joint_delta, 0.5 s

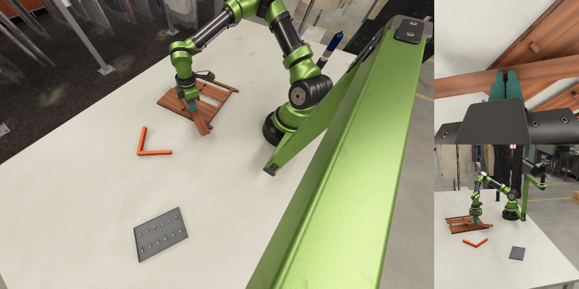R joints 30 62 81 110 -90 86 -14, 359 164 60, -1 0 -100, 89 -46 -1, 7. Camera 19 448 528, 28 -38 -88, -80 -59 0

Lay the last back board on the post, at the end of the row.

R638498474454505503152493
